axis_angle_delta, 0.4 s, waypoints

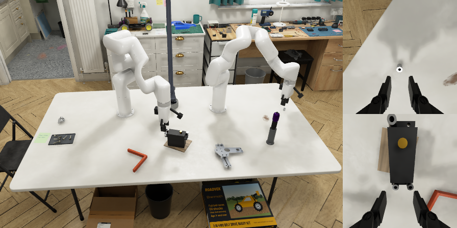R 405 -62 896, 1 0 -100, 95 -31 1, 54. L 116 782 835, 0 0 -100, 67 -74 0, 35. Camera 1769 -91 1938, -82 4 -58, 6 100 -2

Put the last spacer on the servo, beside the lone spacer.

right position: 0.4 0.0 0.3; rotation: -0.61 0.80 0.00 0.2; gripper: 6.0
